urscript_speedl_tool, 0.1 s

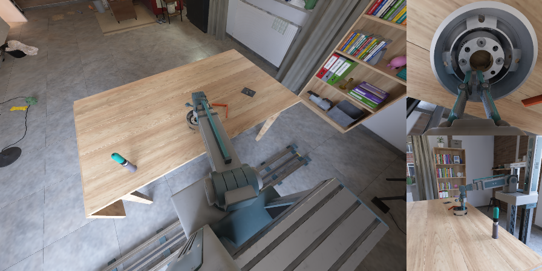R -28 788 601, 0 100 1, 49 -1 87, 7. Base. Camera 844, 0 85 52, 100 0 0

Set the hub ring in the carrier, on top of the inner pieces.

speedl(in_tool([0.000, 0.000, 0.000, 0.00, 0.00, 0.00]), a=5)
rq_move(196)
set_base([0.000, 0.000, 0.00])
